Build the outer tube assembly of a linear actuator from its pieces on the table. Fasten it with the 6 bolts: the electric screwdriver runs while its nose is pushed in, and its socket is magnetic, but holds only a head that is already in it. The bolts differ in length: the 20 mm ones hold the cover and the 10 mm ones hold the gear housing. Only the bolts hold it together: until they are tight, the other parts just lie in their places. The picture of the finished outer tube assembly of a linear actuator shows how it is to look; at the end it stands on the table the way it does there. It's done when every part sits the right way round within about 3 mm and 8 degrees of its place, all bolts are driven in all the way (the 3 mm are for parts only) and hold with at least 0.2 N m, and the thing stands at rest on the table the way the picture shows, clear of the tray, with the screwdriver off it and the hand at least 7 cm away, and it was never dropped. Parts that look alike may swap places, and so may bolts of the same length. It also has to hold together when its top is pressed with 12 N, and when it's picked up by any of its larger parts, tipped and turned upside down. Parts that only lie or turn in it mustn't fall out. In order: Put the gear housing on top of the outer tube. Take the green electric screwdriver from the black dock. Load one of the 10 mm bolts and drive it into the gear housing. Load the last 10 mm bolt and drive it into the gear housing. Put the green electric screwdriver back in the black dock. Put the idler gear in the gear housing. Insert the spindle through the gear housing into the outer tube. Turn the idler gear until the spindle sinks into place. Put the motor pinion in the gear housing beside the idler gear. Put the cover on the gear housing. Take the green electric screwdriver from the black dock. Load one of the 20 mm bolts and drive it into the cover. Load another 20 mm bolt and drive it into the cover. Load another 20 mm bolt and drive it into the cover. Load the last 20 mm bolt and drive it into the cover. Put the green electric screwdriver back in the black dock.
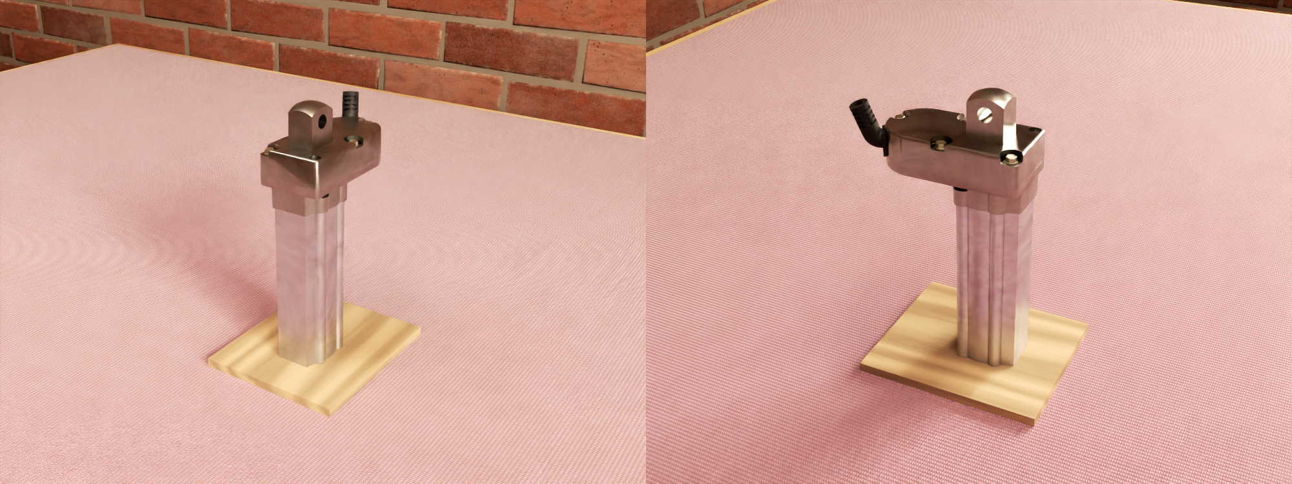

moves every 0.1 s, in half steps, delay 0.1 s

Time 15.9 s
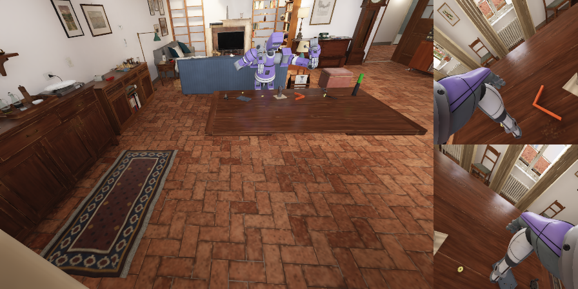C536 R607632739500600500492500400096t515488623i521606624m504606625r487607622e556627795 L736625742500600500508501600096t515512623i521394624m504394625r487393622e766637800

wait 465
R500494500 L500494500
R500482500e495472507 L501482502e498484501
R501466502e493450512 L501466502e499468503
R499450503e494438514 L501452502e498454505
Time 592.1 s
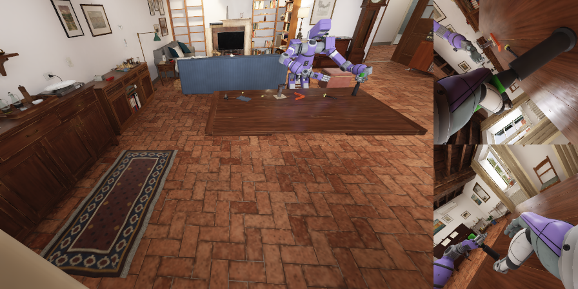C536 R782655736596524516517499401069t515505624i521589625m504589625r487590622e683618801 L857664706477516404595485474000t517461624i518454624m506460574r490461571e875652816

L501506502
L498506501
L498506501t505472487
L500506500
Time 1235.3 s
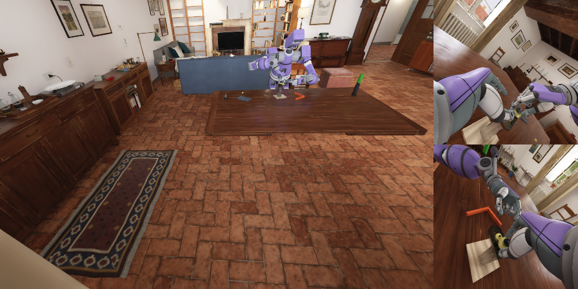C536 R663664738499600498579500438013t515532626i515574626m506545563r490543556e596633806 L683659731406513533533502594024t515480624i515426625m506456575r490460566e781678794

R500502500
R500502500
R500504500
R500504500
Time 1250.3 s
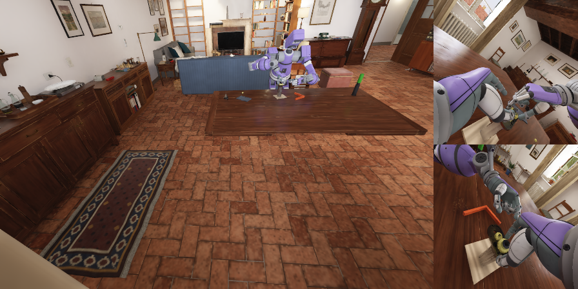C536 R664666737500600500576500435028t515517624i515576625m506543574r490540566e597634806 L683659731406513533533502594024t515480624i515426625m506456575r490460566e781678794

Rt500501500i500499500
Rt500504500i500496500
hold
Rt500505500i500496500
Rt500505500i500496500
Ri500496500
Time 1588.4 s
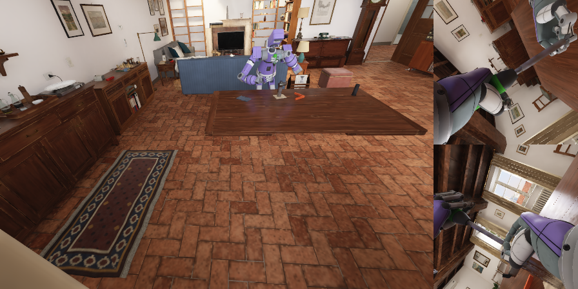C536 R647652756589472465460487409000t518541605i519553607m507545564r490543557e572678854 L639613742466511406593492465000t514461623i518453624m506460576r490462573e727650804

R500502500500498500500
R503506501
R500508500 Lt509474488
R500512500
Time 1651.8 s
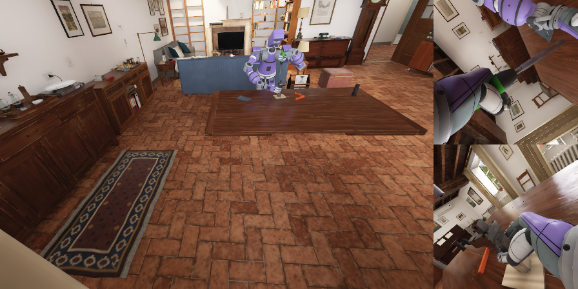C536 R662681737596525515515499401030t515523624i521568625m504569626r488568622e585640815 L653606727466510406594493466000t514461623i518453624m506460576r490462573e735640802

Rt500499500i500501500
Rt500499500i500502500m500502500r500502500
Rt500498500i500502500m500503500r500503500
Rt499495500i500505500m500506500r500506500
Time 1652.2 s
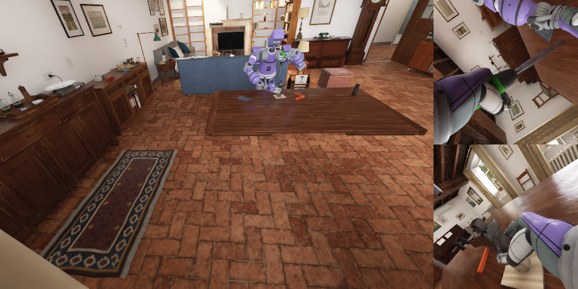C536 R662682737595526515515500401034t516521624i521570625m504571626r488570622e585640815 L653606727466510406594493466000t514461623i518453624m506460576r490462573e735640802

Rt499492500i500508501m500509500r500510499
Rt500494500
Rt500497500
Ri500502500m500501499r500501500
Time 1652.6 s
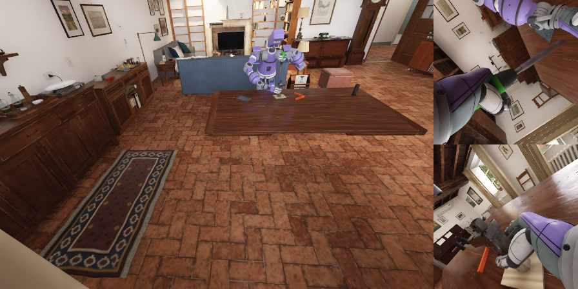C536 R662682737595526515515500401049t515514624i521578626m503579626r488580621e585640815 L653606727466510406594493466000t514461623i518453624m506460576r490462573e735640802

hold
Rt500499501i500502500m501501500r500501500
Rt500494500i500506500m501506500r500506500
hold
Rm500504500
hold
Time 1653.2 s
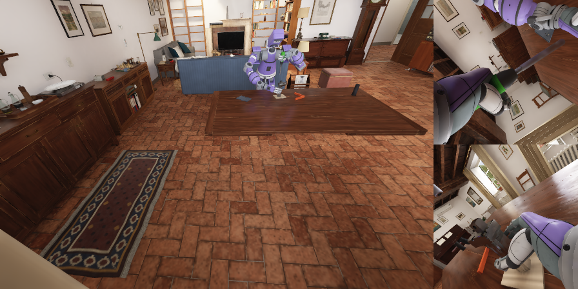C536 R662681737596526515515500401061t515509624i521584626m504585625r488585621e585640815 L653606727466510406594493466000t514461623i518453624m506460576r490462573e735640802

hold
Rt500499500i500502500m500501500r500501500
R487496500t500496500i500505500m500504500r500504500
R470492497
R449486492
R435484490
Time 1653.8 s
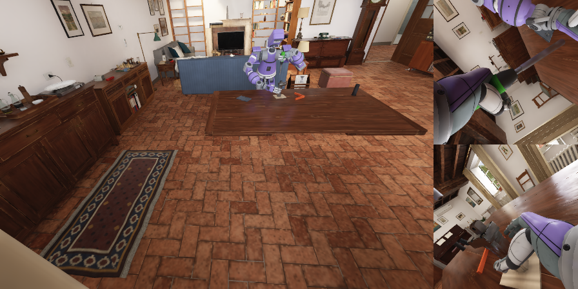C536 R660681737596526515515500401066t515506624i521588626m504588625r488588621e584639815 L653606727466510406594493466000t514461623i518453624m506460576r490462573e735640802

R426480490
R426480490
R437482491
R454488494
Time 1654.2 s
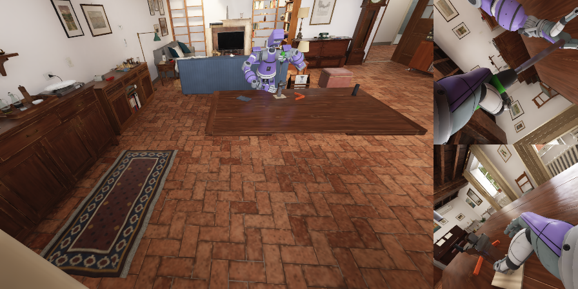C536 R645677734596526515515500401070t515505624i521590626m504589625r488590621e580637817 L653606727466510406594493466000t514461623i518453624m506460576r490462573e735640802

R479494497
R493498499
hold
hold
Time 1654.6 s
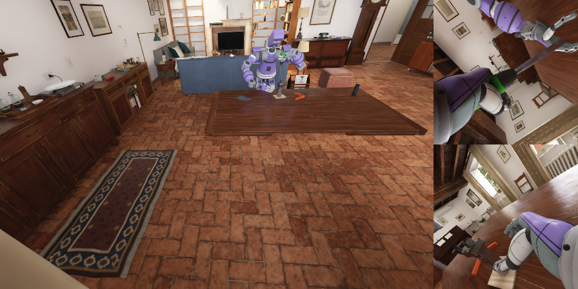C536 R638675733596526515515500401070t515505624i521590626m504589625r488590621e580636817 L653606727466510406594493466000t514461623i518453624m506460576r490462573e735640802

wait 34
Rt500498500i499502500m500496499r500499500
Rt500493500i497507500m500481492r500486498
Rt500488500i495512499m501461473r501460481
Rt500486499i495513498m502461458r502455461
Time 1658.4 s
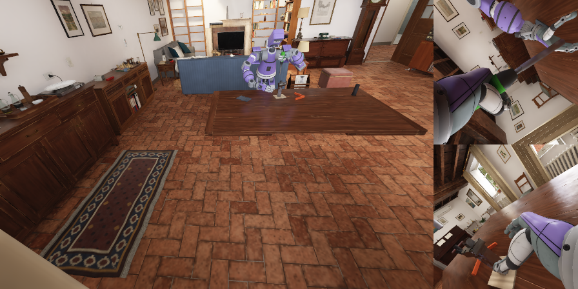C536 R638675733596526515515500401070t515502624i520592626m504583623r488586621e580636817 L653606727466510406594493466000t514461623i518453624m506460576r490462573e735640802

Rm502476463r502468451
Rt500495499m501492479r502488467
Rm500497492
Rm500500494r500500494
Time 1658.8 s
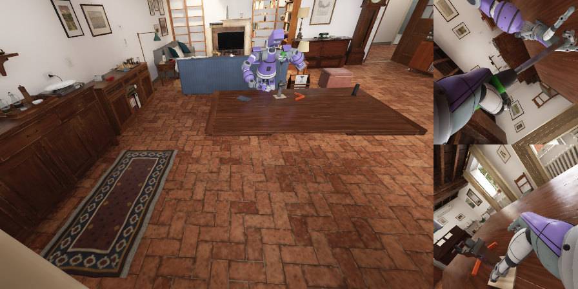C536 R638675733596526515515500401071t515488623i515605624m506544580r490540572e580636817 L653606727466510406594493466000t514461623i518453624m506460576r490462573e735640802

hold
hold
hold
hold
hold
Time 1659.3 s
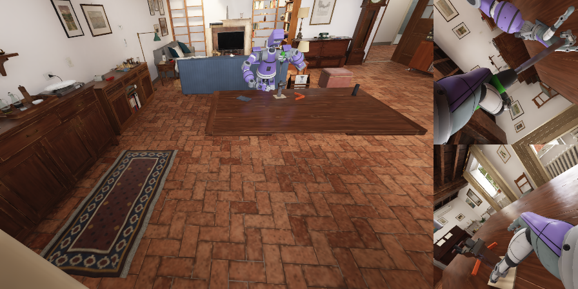C536 R638675733596526515515500401071t515488623i515605624m506544574r490540567e580636817 L653606727466510406594493466000t514461623i518453624m506460576r490462573e735640802

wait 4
R496500502501502502500t500504501i499490501
R490500503502508504500t500510501i499484500
R479502503504516507500t500511501i500484496
R471502505506524513500t500511500i500487488e455466527
R466504508508530516500t500510495i501488484
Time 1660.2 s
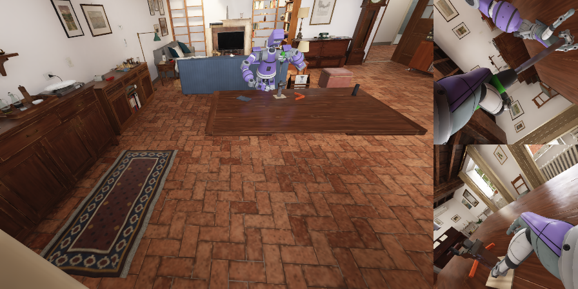C536 R636675733595528510510501400055t515497624i515589624m506544574r490540567e576634819 L653606727466510406594493466000t514461623i518453624m506460576r490462573e735640802

R462504510506532517500t500512488i501490488
R461508511506532517500t501512483i502490494
R461504508508532516500t501510487i502490499 L500498500
R463504507509534518500t501511493i501489500
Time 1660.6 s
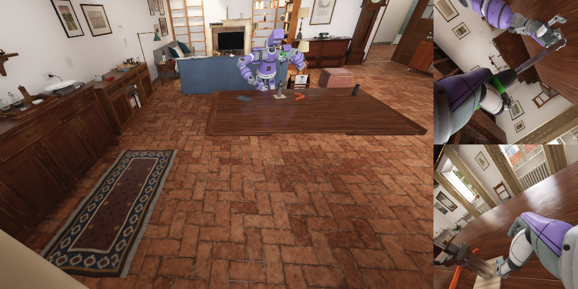C536 R628677734591539490486506401032t516512614i516575608m506544574r490540567e565628827 L653606727466510406594493466000t514461623i518453624m506460576r490462573e735640803

R466504508507534519500t501511498i501495500
R465506506507532519500t501511499i500495500
R462506505509532518500t501508500i501496500
R463504507508532516500t500505500i500496500
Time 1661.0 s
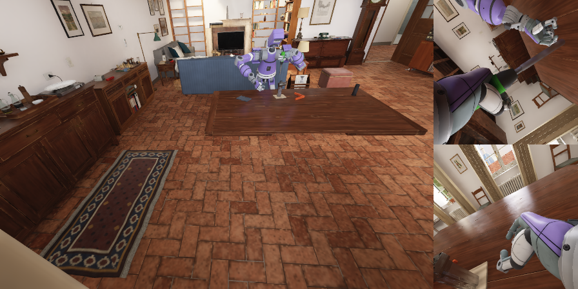C536 R620679735580552470461508408015t517525607i518566608m506544574r490540567e559624833 L653606727466510406594493466000t514461623i518453624m506460576r490462573e735640803

R465504506506534517500t500498499i501497499r500500499
R464504504509534518500t500504497i501491496m500500498r500500498
R462506505512532519500t501512494i503485492m500500497r500500497
R462506505513530518500t502517492i503484490m500500497r500500497
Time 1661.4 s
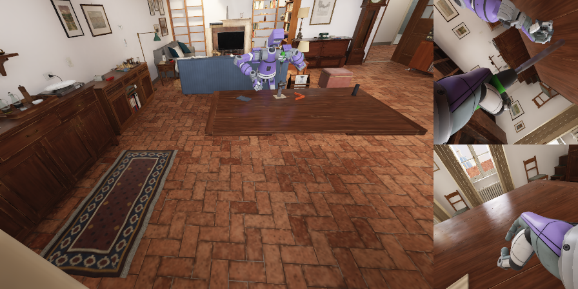C536 R611680735564563456439507421008t517529606i518560607m506544574r490540566e558622835 L653606727466510406594493466000t514461623i518453624m506460576r490462573e735640803

R458506505516530519500t500498502i498507503m500500502r500500501
R453506505518528518500t500495503i498511506e514472484
R450508502520526519500m500500502
R447508502524526517500t500497502i499504502m500500501r500500501
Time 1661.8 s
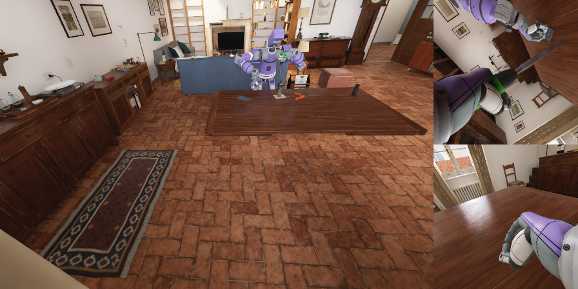C536 R603681736547574451424505435000t518537603i520554604m506544572r490540564e559618833 L653606727466510406594493466000t514461623i518453624m506460576r490462573e735640802

R450508502526526516500
R448508503526526516500
R450508502526524516500
R449508501526522516500e531488472
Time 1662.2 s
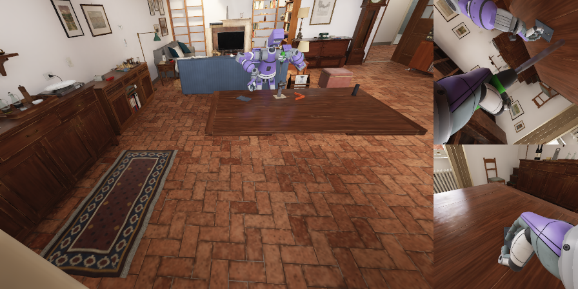C536 R589684737526588459411505454005t518532606i518561608m506544574r490540566e564614829 L653606727466510406594493466000t514461623i518453624m506460576r490462573e735640802

R446510500526524516500e531502472
R450518498525522514500
R457536494524520513500
R471544490516516510500 Li505524487
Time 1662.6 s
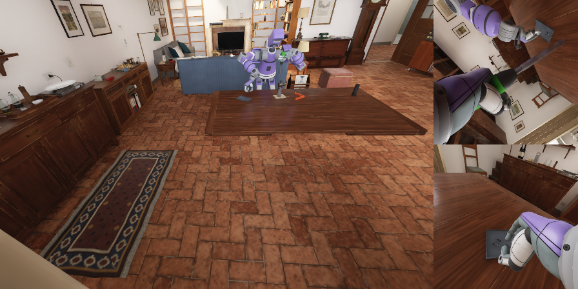C536 R578687738510596474405502470005t518532606i518561608m506544574r490540566e570614823 L653607727466510406594493466000t514461623i518453624m506460576r490462573e735640802

R487546491508508507500
R498534492
R502516495
hold
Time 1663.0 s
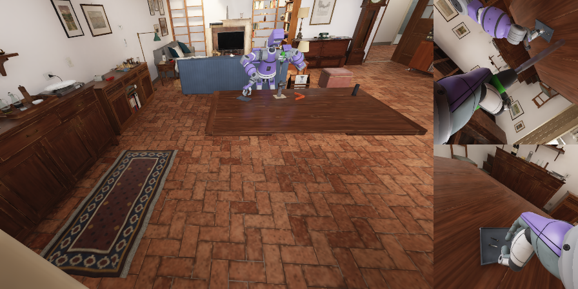C536 R574696736503598481403499477005t518532606i518561608m506544574r490540566e576620818 L653606727466510406594493466000t514461623i517452624m506460576r490462573e735640802

hold
Li505525486
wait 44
R500502500
R503508492500496500500
R505516482502492499500
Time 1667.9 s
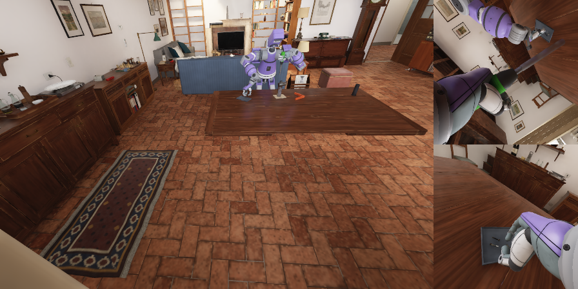C536 R574697736503598481403499477005t518532606i518561608m506544574r490540566e576621818 L653606727466510406594493466000t514461623i518453624m506460576r490462573e735640802

R507524474501490497500
R506528472499490498500
R504526480500492500500
R501520493
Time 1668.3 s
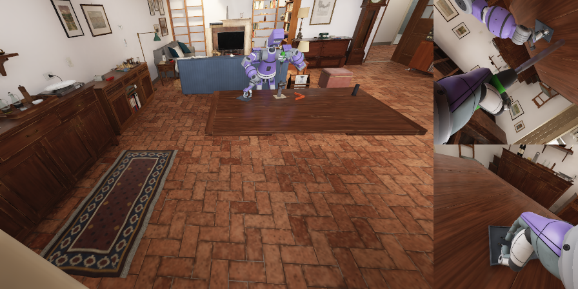C536 R575701731506598482404500470005t518532606i518561608m506544574r490540566e581625815 L653606727466510406594493466000t514461623i518453624m506460576r490462573e735640802

hold
R500502500
hold
hold
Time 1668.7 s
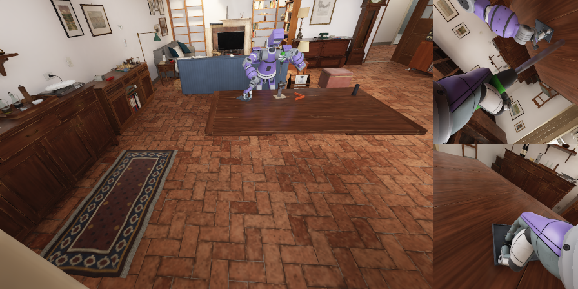C536 R575704730506598482405500469005t518532606i518561608m506544574r490540566e582627815 L653606727466510406594493466000t514461623i518453624m506460576r490462573e735640802

Ri500501500
hold
hold
hold
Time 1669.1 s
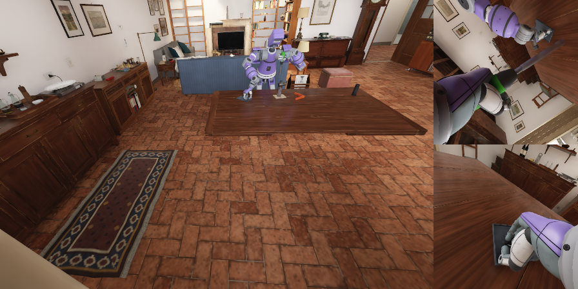C536 R575704730505598482405500469005t518532606i518561607m506544574r490540566e582627815 L653606727466510406594493466000t514461623i518453624m506460576r490462573e735640802

Ri499501501
R501504502
hold
Ri499502501
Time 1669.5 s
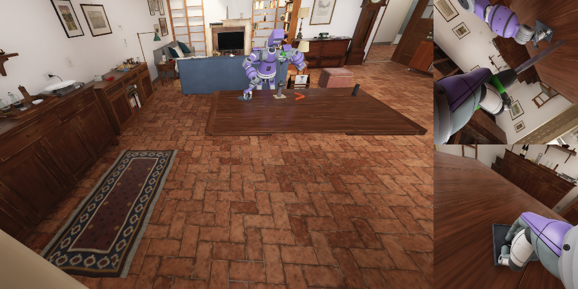C536 R575704730506598482405500469005t518532606i518561607m506544574r490540566e582627815 L653606727466510406594493466000t514461623i518453624m506460576r490462573e735640802

R498506501
hold
Ri499502502
hold
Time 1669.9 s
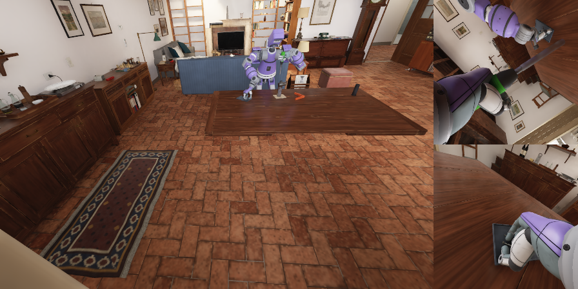C536 R575704730505598482405499469005t518532606i518561607m506544574r490540566e582628815 L653606727466510406594493466000t514461623i518453624m506460576r490462573e735640802

Rt500504500i500498501
Rt500502499i500499500
Rt500504498i500497499m500500497r500501498
Rt500503498i500497499r500500497
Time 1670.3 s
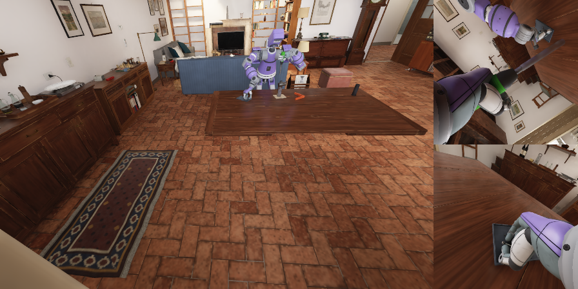C536 R575704730505598482405499469002t518534606i518560607m506544574r490540566e582628815 L653606727466510406594493466000t514461623i518453624m506460576r490462573e735640802

Rt500503499m500500497r500500497
Ri500499500m500500497r500500497
Rt500502500i500499500m500500497r500500497
Ri500499500m500500497r500500497
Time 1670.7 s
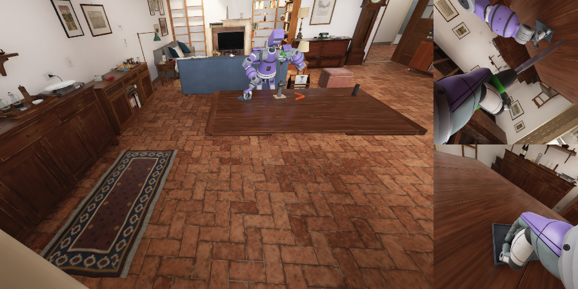C536 R575704730505598482405499469000t518537605i519557606m506544570r490540562e582628815 L653606727466510406594493466000t514461623i518453624m506460576r490462573e735640802

R501506502m500500497r500500497
Rt500502500i500499501m500500497
Rm500500497r500501498
Ri500499501m500501498
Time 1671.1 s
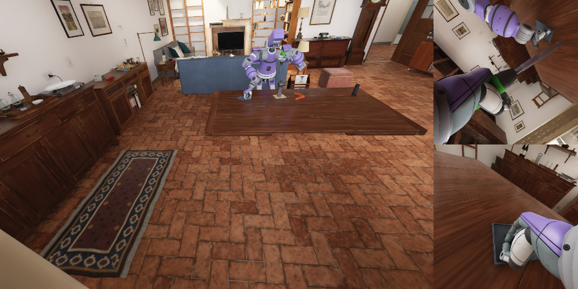C536 R575704730505598482405499469000t518539605i519555605m506544566r490540559e582628815 L653606727466510406594493466000t514461623i518453624m506460576r490462573e735640802

Rt500502500i500498500m500501498r500501499
R500500500500500500500r500501499
Rt500502499r500501499
Rt500503499i500498500r500501499
